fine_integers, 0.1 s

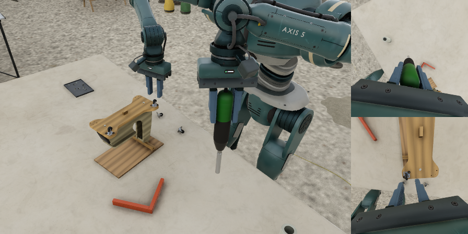R 404 -167 228, 1 0 -100, 38 -92 1, 30. L 510 264 424, 7 12 -99, 82 -58 -1, 34. Base. Camera 896 612 800, -48 -64 -60, -80 60 0
40411,-16709,22779,30774,6108,83,2988,51026,26447,42407,-27211,-14074,-1867,3360,0,0,0

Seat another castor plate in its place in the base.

38148,-19682,23295,29228,11417,93,3375,50962,26388,42559,-27211,-14071,-1870,0,-1,-4,-1
